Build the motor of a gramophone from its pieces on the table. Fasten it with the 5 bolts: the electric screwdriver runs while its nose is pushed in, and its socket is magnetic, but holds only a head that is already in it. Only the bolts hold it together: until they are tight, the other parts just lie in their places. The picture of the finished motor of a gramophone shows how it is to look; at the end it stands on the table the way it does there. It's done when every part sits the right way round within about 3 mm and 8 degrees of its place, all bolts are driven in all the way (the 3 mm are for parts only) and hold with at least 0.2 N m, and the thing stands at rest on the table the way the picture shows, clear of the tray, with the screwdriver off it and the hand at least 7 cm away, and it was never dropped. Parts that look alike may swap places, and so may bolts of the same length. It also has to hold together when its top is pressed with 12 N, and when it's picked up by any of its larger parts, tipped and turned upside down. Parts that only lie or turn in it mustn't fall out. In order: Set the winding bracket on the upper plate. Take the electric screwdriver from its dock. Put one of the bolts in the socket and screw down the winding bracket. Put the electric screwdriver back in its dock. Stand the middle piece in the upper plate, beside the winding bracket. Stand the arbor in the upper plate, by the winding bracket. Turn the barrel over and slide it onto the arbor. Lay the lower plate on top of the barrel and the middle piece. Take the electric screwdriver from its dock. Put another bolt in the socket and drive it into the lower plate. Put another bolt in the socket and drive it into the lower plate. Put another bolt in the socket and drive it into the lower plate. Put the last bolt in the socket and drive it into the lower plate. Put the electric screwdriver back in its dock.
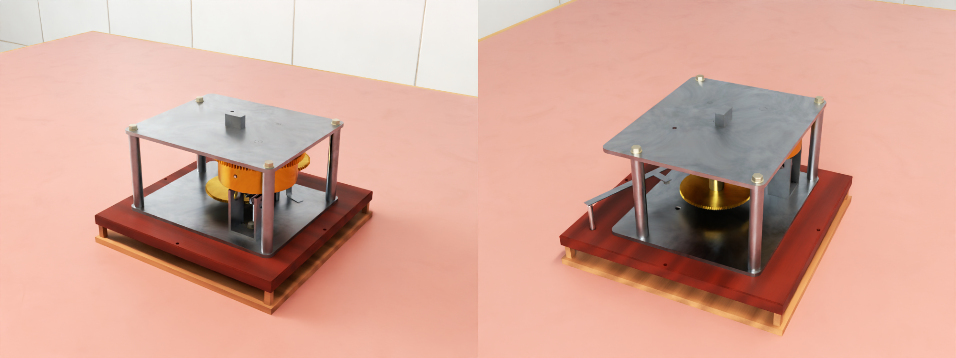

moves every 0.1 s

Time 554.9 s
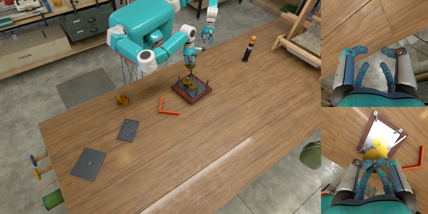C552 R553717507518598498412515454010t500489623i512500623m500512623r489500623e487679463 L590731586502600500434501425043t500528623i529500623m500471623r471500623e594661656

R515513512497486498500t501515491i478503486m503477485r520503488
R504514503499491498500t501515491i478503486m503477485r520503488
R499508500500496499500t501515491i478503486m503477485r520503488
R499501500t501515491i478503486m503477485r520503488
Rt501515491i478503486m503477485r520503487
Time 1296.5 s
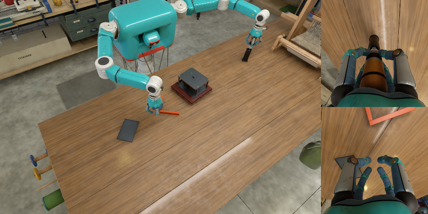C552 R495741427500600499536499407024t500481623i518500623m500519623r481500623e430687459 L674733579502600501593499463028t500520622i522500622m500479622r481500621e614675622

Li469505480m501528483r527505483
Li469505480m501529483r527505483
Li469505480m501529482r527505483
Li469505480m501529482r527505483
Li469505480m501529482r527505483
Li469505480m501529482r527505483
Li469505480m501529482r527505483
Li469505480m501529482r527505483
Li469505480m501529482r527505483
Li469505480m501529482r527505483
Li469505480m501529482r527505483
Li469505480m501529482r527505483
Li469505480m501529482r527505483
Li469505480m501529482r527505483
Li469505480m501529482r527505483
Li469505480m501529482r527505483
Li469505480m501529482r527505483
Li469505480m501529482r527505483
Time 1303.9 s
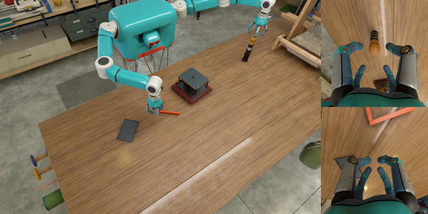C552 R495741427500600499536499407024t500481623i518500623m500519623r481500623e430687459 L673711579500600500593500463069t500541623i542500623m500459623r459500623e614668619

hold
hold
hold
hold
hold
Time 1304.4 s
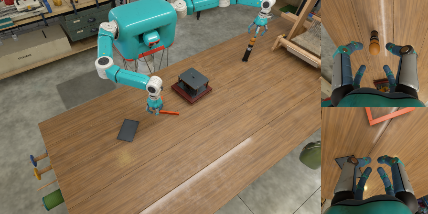C552 R495741427500600499536499407024t500481623i518500623m500519623r481500623e430687459 L673711579500600500593500463069t500541623i542500623m500459623r459500623e614668619

done
